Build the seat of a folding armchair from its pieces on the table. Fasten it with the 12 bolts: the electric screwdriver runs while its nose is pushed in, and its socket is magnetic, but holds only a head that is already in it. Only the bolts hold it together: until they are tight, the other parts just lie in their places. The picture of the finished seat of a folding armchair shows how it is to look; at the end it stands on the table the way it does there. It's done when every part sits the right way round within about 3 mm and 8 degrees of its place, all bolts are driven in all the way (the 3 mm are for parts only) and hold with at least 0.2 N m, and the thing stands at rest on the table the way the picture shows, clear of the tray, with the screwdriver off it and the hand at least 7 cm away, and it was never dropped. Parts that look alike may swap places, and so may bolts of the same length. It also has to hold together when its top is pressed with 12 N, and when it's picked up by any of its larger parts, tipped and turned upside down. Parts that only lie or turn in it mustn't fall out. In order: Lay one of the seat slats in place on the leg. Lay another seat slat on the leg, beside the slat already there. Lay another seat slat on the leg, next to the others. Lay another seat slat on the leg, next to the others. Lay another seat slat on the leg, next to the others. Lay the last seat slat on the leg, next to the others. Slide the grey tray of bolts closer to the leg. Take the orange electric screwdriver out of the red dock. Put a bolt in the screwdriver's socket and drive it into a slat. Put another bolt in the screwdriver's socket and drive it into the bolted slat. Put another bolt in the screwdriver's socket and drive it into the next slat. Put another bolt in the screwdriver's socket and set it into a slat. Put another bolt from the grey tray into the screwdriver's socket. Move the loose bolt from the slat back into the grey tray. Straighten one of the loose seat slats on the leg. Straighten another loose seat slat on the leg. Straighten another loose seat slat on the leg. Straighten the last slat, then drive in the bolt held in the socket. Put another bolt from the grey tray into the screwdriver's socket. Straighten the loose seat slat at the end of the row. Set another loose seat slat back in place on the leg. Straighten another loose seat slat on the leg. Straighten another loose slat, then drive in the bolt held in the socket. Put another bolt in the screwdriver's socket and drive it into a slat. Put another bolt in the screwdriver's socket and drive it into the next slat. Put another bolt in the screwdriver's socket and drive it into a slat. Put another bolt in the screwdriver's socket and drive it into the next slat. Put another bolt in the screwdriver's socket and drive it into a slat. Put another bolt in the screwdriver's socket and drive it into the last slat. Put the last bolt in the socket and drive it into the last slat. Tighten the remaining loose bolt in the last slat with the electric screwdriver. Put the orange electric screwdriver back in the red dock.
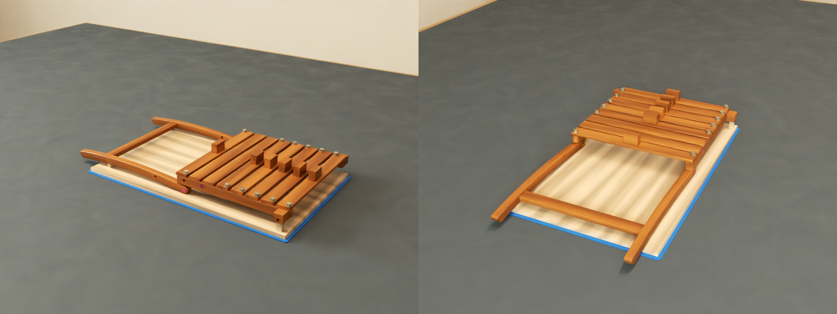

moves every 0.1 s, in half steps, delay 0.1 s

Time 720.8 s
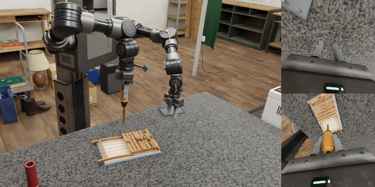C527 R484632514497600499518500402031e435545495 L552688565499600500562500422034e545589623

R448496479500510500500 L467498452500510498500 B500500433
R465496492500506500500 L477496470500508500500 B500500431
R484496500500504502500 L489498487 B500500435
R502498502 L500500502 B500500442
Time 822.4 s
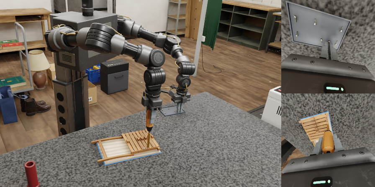C527 R519658507498600498535499406031e464564503 L572703609500600500592500540002e557609661

R500508500 L500502500500500500505
R500508500
hold
R500508498
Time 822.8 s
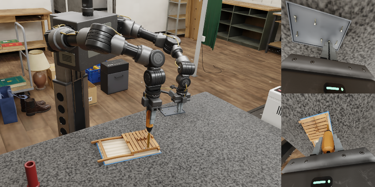C527 R519658507498600498535499406031e465564503 L572703609500600500592500540002e557609661

hold
hold
R502506498
R500506500
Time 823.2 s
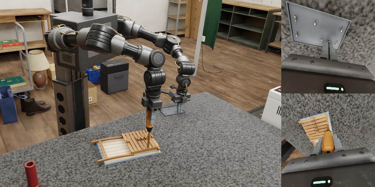C527 R519658507497600498535499406031e465564503 L572703609500600500592500540002e557609661

hold
hold
R500508498
hold
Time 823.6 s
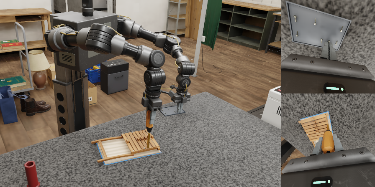C527 R519658507497600498535499407031e465564503 L572703609500600500592500540002e557609661

hold
hold
hold
hold
